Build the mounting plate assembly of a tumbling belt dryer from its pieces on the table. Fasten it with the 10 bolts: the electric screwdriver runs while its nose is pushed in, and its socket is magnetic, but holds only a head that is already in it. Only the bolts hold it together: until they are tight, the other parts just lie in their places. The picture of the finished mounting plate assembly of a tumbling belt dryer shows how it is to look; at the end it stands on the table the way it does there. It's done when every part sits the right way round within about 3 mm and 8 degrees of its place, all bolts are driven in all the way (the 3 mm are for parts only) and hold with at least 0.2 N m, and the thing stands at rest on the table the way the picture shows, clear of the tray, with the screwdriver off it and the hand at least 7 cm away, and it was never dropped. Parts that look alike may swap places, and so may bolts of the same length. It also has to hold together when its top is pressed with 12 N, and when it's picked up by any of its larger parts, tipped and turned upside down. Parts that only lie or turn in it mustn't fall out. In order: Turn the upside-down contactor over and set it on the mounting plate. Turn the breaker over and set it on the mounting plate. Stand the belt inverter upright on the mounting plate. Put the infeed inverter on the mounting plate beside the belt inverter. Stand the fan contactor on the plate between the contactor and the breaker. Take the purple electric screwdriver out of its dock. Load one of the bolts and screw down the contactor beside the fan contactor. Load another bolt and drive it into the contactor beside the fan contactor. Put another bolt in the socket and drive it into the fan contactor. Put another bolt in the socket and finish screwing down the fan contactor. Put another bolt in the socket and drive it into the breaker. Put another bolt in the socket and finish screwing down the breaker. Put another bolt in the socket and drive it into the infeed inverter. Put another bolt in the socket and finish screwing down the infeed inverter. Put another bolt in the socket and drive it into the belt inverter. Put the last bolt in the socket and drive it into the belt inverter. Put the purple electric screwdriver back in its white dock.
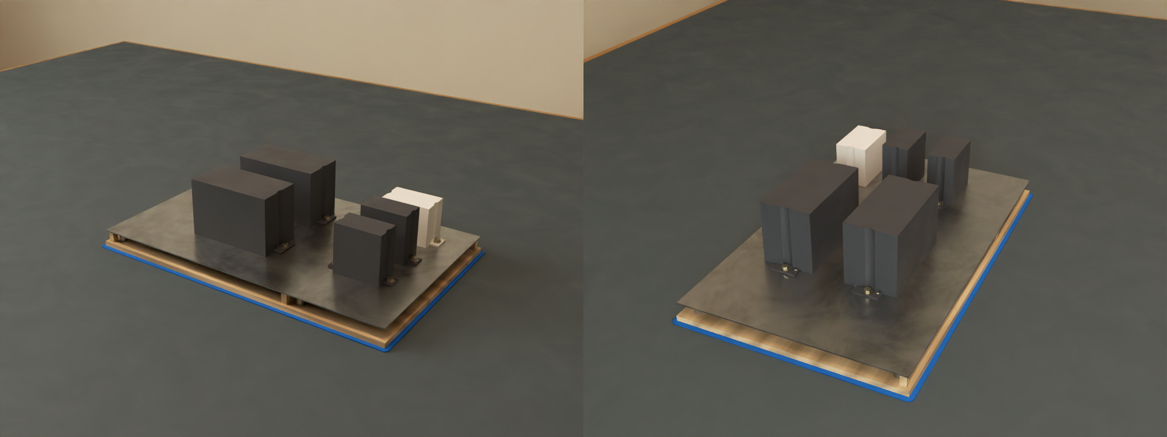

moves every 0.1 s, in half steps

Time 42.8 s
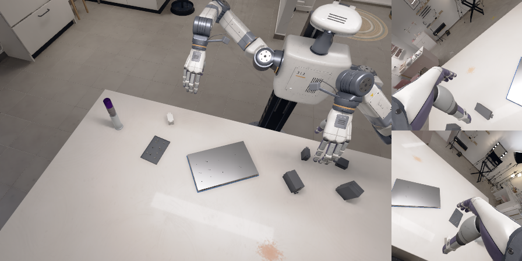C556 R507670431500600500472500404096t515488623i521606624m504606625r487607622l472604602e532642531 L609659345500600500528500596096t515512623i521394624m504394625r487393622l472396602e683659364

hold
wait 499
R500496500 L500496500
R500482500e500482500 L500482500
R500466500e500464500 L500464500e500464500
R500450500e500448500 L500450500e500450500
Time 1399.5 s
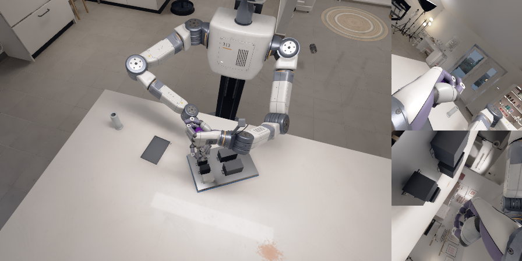C556 R508717358468527409595503467000t518541606i519554607m507545563r490543556l478542551e437670452 L496663372431499573572515568000t537435602i520463570m506465570r491471568l479472567e601706402

hold
hold
hold
hold
Lm499492486
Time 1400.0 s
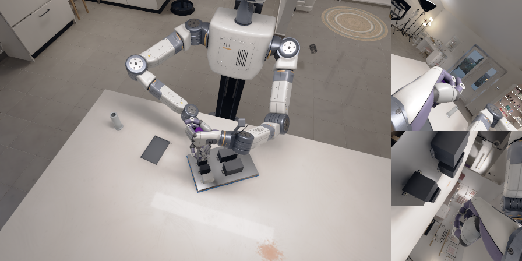C556 R508717358468527409595503468000t518541606i519554607m507545563r490543556l478542551e437670452 L496663372431499573572515568000t536435601i520464570m506465570r491471568l479472567e601706402

hold
Rt502505497
Lt498496498
Li501493486l498488480
hold
hold
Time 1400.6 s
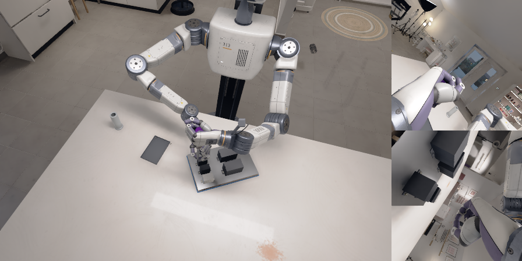C556 R508717358468527409595503468000t519541606i519553607m507545563r490543556l478542551e437670452 L496663372431499573572515568000t536435602i520464570m505465570r491471568l479472567e601706402

hold
Lm500492487
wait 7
Lm501492486
Lt498497499
Rt500505497 Ll499487479
hold
Lt498496498i502493486
hold
Rt501504498i501496498 Lm500492487
Rt500501499i500499499
Rt500499500i500501500
Rt500496500i499503500
Rt500494500i499505500
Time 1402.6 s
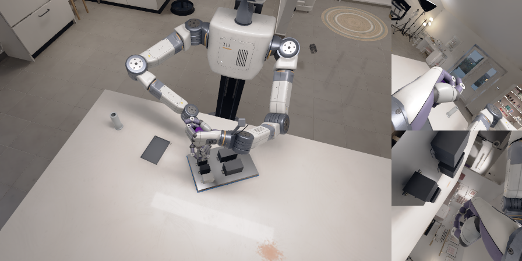C556 R508717358468527409595503468000t518540606i519555607m507545563r490543556l478542551e437670452 L496663372431499573572515568000t536435602i520464570m506465570r491471568l479472567e601706402

Rt500493501i499507500m500499505r500498504l501498502 Lt498496497
Rm500498507r500499504l500499503 Lm499492487
Rt499497500m500498507r500498507l501498506
Rt499499500m499500506 Lt498496498
Rm499500505r500500504l500500502
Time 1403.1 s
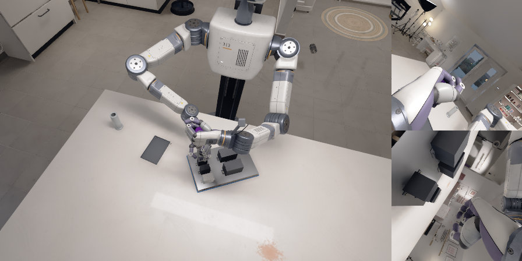C556 R508717358468527409595503467005t518533606i518562607m506543571r490540563l479539557e437670452 L496663372431499573572515568000t536435601i520464570m505465570r491471568l479472567e601706402

Rr500500502l500500502
R500502500r500500502 L500492500
R500506502 L500486500
R502510506r500500501l500500501 L500472502i501493487r498487482l498488480
R504510510502500500500 L500464504
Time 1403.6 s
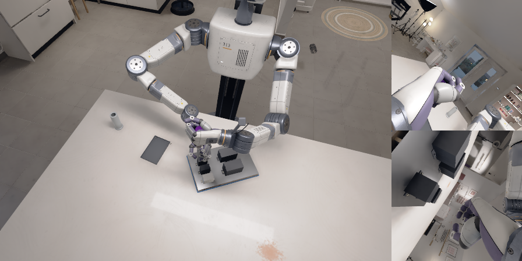C556 R508718358468527409595503468005t517533606i518562607m506543574r490540565l479539559e437671453 L496660372431499573572515568000t536435602i520464570m505465570r491471568l479472567e601705402

R506506518504502498500 L510458504
R510502524506506496500m500501500 L522462504m500492486e522484486
R516500528512512490500t500503499i500498499m500501499 L546482505
R522496530520518486500t501505498i501496498m500500497r500500497l501500498 L566504509
R524494528528524480500t501506497i501495498m500500497 L584526509r499487482
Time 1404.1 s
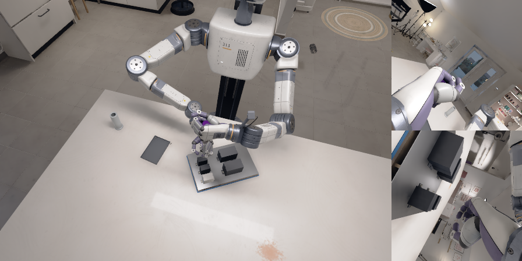C556 R510719364463537415592501461002t518535606i519560607m506544572r490540565l479539559e438671451 L504655373431499572572515568000t536435602i520463570m505465570r491471568l479472567e608704400

R524496526532528478500m500500497r500500497l501500497 L594536513
R522500524534532476500t500496502i499502502m500500502r500500502l500500502e526480468 L598544511
R524500524534532476500m500500502r500500502l500500502 L598544509
R524500524534532474500m500500502r500500502 L598542511
R524502524536532474500m500500502r500500501l500500501 L598542513m501492487
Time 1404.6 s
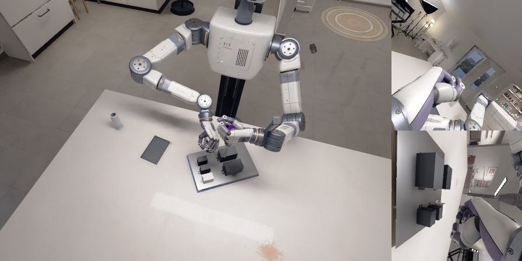C556 R516720372455567441578498438003t518534606i518560608m506543572r490540565l479539559e444667444 L528665375431499572571515569000t536435602i520463570m505465570r491471568l479472567e627713410

R522500522536532474500r500500501 L596542513
R522500522536532476500 L592542511e567518545
R522502522534532476500e522494480 L580544507l499487479
R520500520534532476500 L566546505
R516500520534532474500 L542554503m500492487
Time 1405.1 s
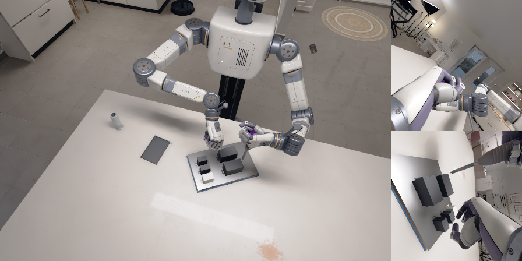C556 R522721379461589478558505419004t518533607i518561608m506543574r490540566l479539559e449666439 L550676378431499572571515569000t536435602i520463570m506465570r491471568l479472567e642717421

R516502520534530474500 L520562502
R514502518530526478500 L502560500
R512500516526524482500 L494554498
R508502512518518486500 L494542500
R506500508512512490500 L496534500m499492487
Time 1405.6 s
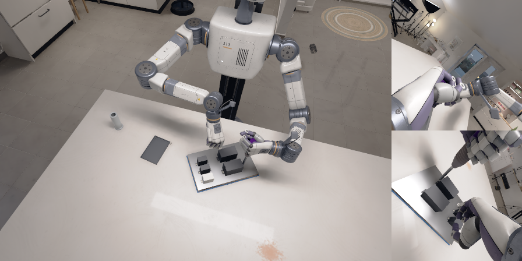C556 R526722384477597508541517410004t518533607i518561608m506543574r490540566l479539559e452668438 L552690378431499573572515568000t536435602i520463570m506465570r491471568l479472567e641721427

L498522502l498487480
L496512500
R500500500500500500500 L498504500
hold
hold
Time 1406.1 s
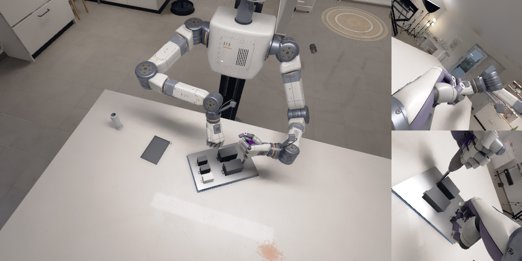C556 R526722385479597511539519410004t518533607i518561608m506543574r490540566l479539559e452668438 L551694378431499573572515568000t536435602i520463570m505465570r491471568l479472567e640722428

hold
hold
hold
Lm500492487
hold
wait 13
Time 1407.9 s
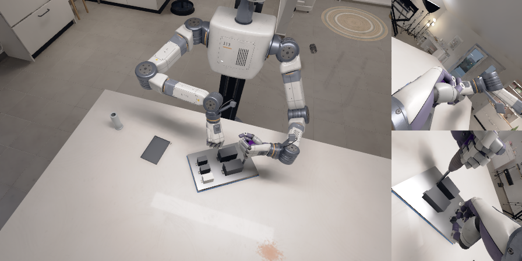C556 R526722385479597511539519410004t518533607i518561608m506543574r490540566l479539559e452668438 L551694378431499573572515568000t536435602i520463570m505465570r491471568l479472567e640722428

hold
Lm501492487
hold
hold
Lr498487482
hold
Lm500492487
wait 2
Li501493486
hold
Lm499492487
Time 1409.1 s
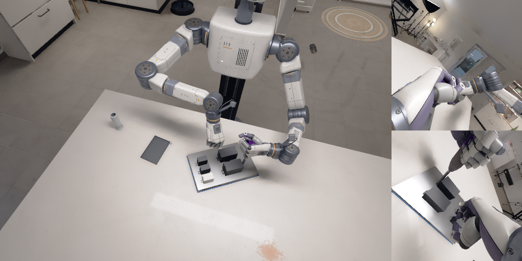C556 R526722385479597511539519410004t518533607i518561608m506543574r490540566l479539559e452668438 L551694378431499573572515568000t536435602i520463570m505465570r491471568l479472567e640722428

hold
Lr499487482
hold
hold
hold
hold
hold
hold
hold
Lm500492486
Li502493487
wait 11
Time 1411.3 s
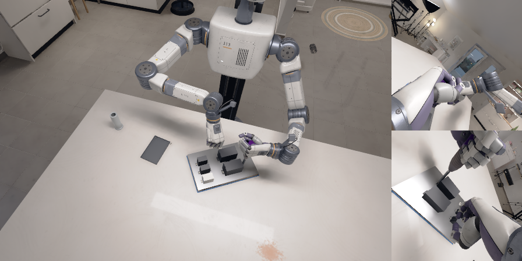C556 R526722385479597511539519410004t518533607i518561608m506543574r490540566l479539559e452668438 L551694378431499573572515568000t536435602i520463570m506465570r491471568l479472567e640722428

Lm501492487
hold
Li501493486
Lm500492487
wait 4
L500500502
L498500502r498487482
L498502502m499492487
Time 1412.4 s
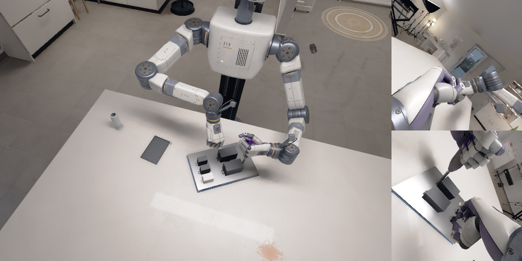C556 R526722385479597511539519410004t518533607i518561608m506543574r490540566l479539559e452668438 L551694378431499573572515568000t536435602i520463570m506465570r491471568l479472567e640722428

L498502502
L498502502
L498502502
L500502500
L502504500
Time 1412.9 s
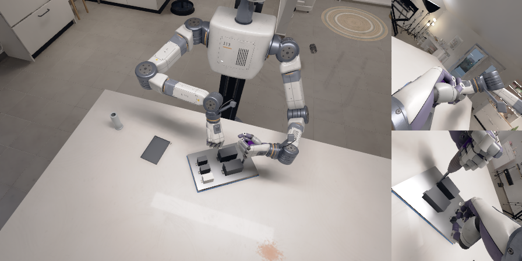C556 R526722385479597511539519410004t518533607i518561608m506543574r490540566l479539559e452668438 L551695378431499573572515568000t536435602i520463570m505465570r491471568l479472567e640723428

hold
L500502500i501493487m500492487
L500502502r499487482
L500504502
hold
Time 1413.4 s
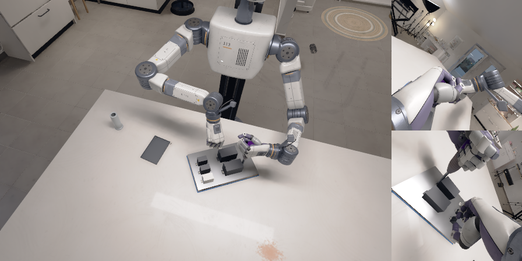C556 R526722385479597511539519410004t518533607i518561608m506543574r490540566l479539559e452668438 L551696378431499573572515568000t536435602i520463570m505465570r491471568l479472567e640723429

L500502502
L500500504
L496500504
L496500502
L496500498
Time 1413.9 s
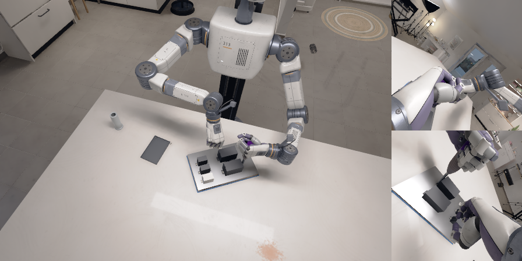C556 R526722385479597511539519410004t518533607i518561608m506543574r490540566l479539559e452668438 L551696378431500573572515568000t536435602i520463570m505465570r491471568l479472567e640723429

L498500496
L502500496
L504500498
L506500502
L502500504
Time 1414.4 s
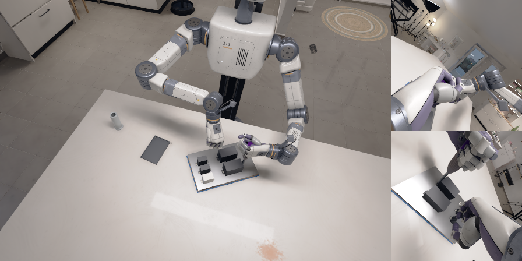C556 R526722385479597511539519410004t518533607i518561608m506543574r490540566l479539559e452668438 L551696378431499573572515568000t536435602i520463570m505465570r491471568l479472567e640723429

L500500504
L496500502
hold
L496500500
L498500498
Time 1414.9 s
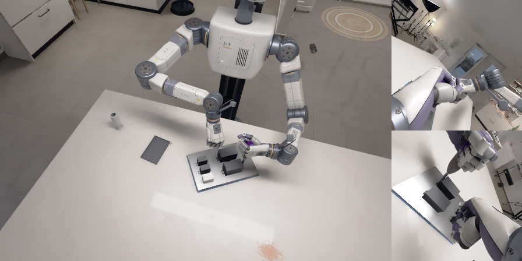C556 R526722385479597511539519410004t518533607i518561608m506543574r490540566l479539559e452668438 L551696378431500573572515568000t536435602i520463570m505465570r491471568l479472567e640723429

L500500498
hold
Lm501492487
hold
hold
hold
Lm500492487
hold
Lt498497499
hold
hold
Lm499492487
Lt498496498
hold
Li502493486
Lr498487482
hold
hold
Lt498496497
hold
Lm500492487
hold
hold
hold
hold
Li501493487
hold
Lr499487482
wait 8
Lt497497499
L500504500
hold
L500506500
hold
L500506498
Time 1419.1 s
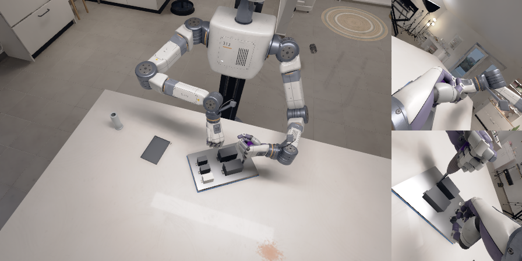C556 R526722385479597511539519410004t518533607i518561608m506543574r490540566l479539559e452668438 L551697378431500573572515568000t536435602i520463570m505465570r491471568l479472567e640723429

L500506498
hold
L500506500
hold
Lt498496498
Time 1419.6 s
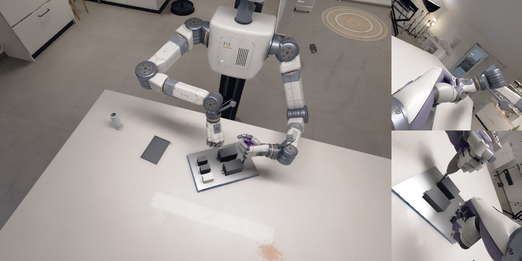C556 R526722385479597511539519410004t518533607i518561608m506543574r490540566l479539559e452668438 L551697378431500573572515568000t536435602i520463570m505465570r491471568l479472567e640723429

L500506498r498487482
hold
L500506498
hold
L500506498
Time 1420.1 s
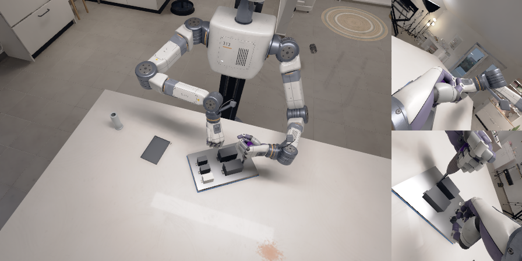C556 R526722385479597511539519410004t518533607i518561608m506543574r490540566l479539559e452668438 L551697378431500573572515568000t536435602i520463570m505465570r491471568l479472567e640723429

hold
L500508498
Lt498496497
hold
hold
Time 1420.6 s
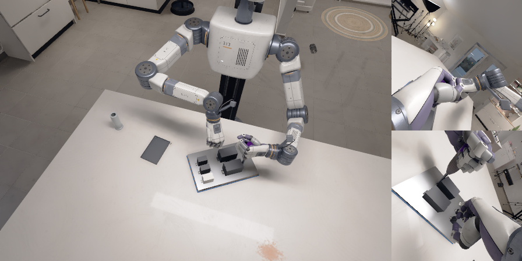C556 R526722385479597511539519410004t518533607i518561608m506543574r490540566l479539559e452668438 L551697378431500572572515568000t536435601i520463570m505465570r491471568l479472567e640723429

hold
hold
hold
hold
hold
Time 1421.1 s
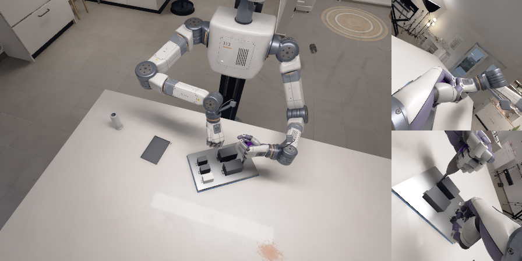C556 R526722385479597511539519410004t518533607i518561608m506543574r490540566l479539559e452668438 L551698378431500572572515568000t536434601i520463570m505465570r491471568l479472567e640723429

Lm500492487
hold
Lr499487482
Lt498497499
L500506500
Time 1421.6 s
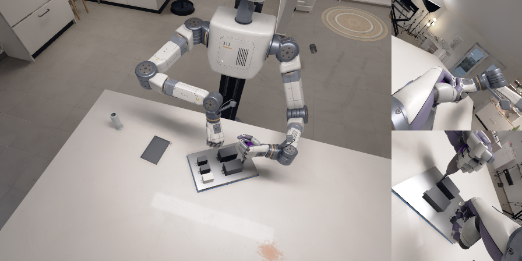C556 R526722385479597511539519410004t518533607i518561608m506543574r490540566l479539559e452668438 L551698378431500572572515568000t536435601i520463570m506465570r491471568l479472567e640723429

Le452530519
hold
L500506498502500500500
L500506498
hold
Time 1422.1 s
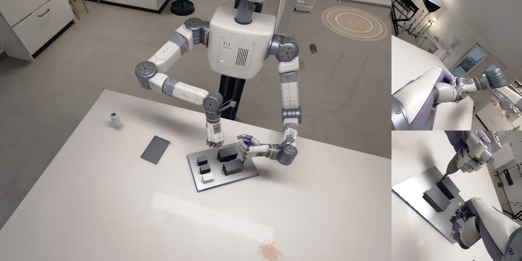C556 R526722385479597511539519410004t518533607i518561608m506543574r490540566l479539559e452668438 L551698378431501572572515568000t536435602i520463570m506465570r491471568l479472567e634727431

hold
L500508500
hold
hold
Lr498487482
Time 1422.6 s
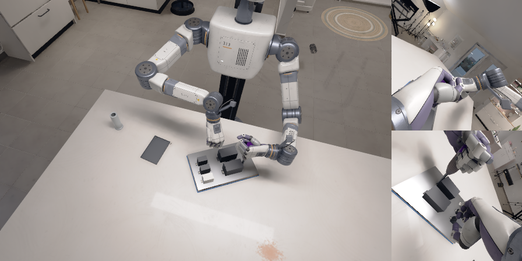C556 R526722385479597511539519410004t518533607i518561608m506543574r490540566l479539559e452668438 L551698378431501572572515568000t536435602i520463570m506465570r491471568l479472567e634727431

hold
hold
Li501493486l498488480
Lt499496498
Le488506506
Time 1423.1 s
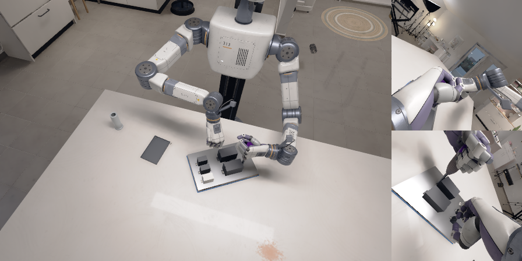C556 R526722385479597511539519410004t518533607i518561608m506543574r490540566l479539559e452668438 L551698378431501572572515568000t536435602i520463570m506465570r491471568l479472567e634727431

hold
Lt498496497
hold
hold
L500506498
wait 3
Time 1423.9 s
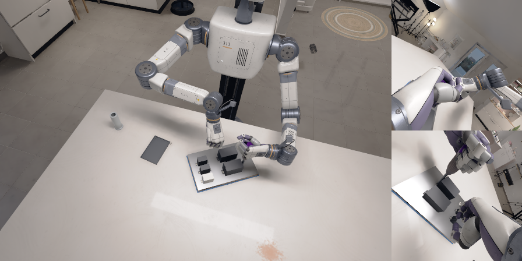C556 R526722385479597511539519410004t518533607i518561608m506543574r490540566l479539559e452668438 L551698378431501572572515568000t536434601i520463570m506465570r491471568l479472567e633727431

hold
hold
Lt498497499
hold
Ll499487480
hold
hold
hold
hold
hold
Ll498488480
hold
Lm499492486
Lr499487482
Lt497497498
hold
hold
Lm500492486
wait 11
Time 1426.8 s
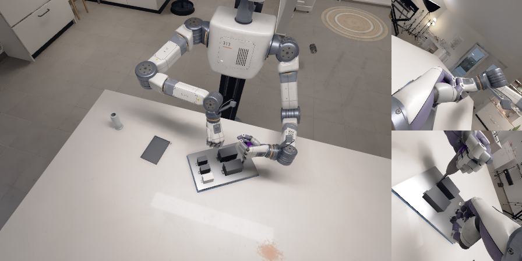C556 R526722385479597511539519410004t518533607i518561608m506543574r490540566l479539559e452668438 L551698378431501572572515568000t536435601i520463570m505465570r491471568l479472567e633727431

hold
Lr498487482
L500504498
L500500498
L500496498t498496498i501493487
L500492498
L500486498
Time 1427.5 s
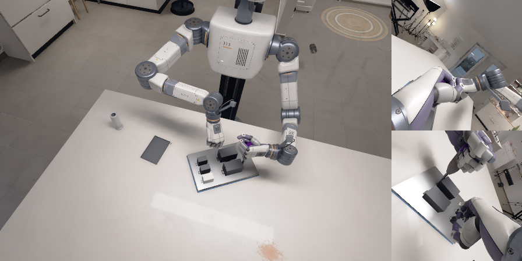C556 R526722385479597511539519410004t518533607i518561608m506543574r490540566l479539559e452668438 L551697378431500573572514568000t536435602i520463570m505465570r491471568l479472567e633727431

L502476500
L504464502
L504452504
L506434504
L506424502t499496498
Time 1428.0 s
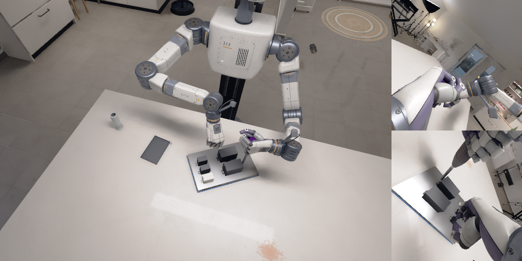C556 R526722385479597511539519410004t518533607i518561608m506543574r490540566l479539559e452668438 L552685378431499572572514568000t536435602i520463570m505465570r491471568l479472567e634725428

L508422502
L506434502
L504452502
L502472502498500498500
L500488500
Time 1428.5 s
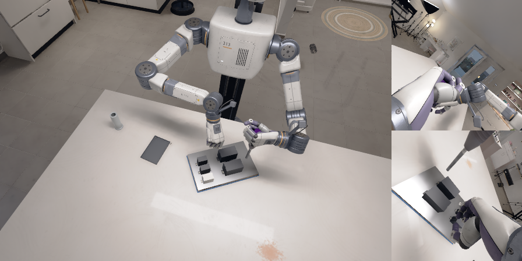C556 R526722385479597511539519410004t518533607i518561608m506543574r490540566l479539559e452668438 L553673379431500572572514568000t536435602i520463570m505465570r491471568l479472567e635721423

Ll499487480
Li502493487
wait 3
R500500500 Lr499487482
R494502502
R484504506500500498500 Lt498497498
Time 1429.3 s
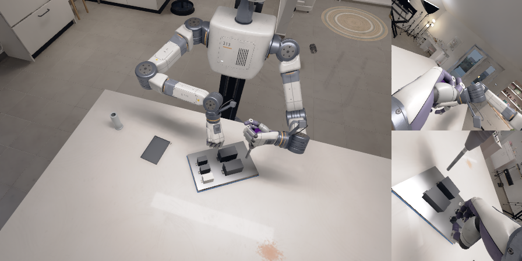C556 R526722385479597511539519410004t518533607i518561608m506543574r490540566l479539559e451668438 L553673378431500573572514568000t537435602i520463570m505465570r491471568l479472567e635721423

R466508512498500496500 Lm500492486
R446514517496502496500
R426522523494502494500
R412528527494502492500
R404528529494504490500 Lt497497499i501493487l498488480
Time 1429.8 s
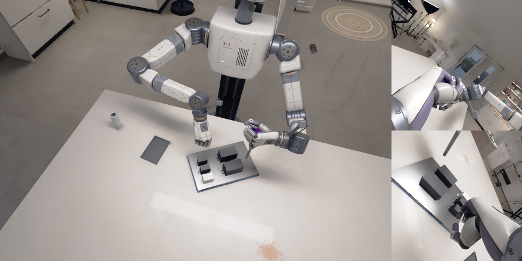C556 R511727389484598508539514409004t518533607i518561608m506543574r490540566l479539559e439672451 L553673378431500572572514568000t537435601i520463570m505465570r491471568l479472567e635721423

R398530531494504490500e431502599
R396530533494504492500
R398528537492504492500
R400526537492504492500
R398526535494502490500 Lt498496498
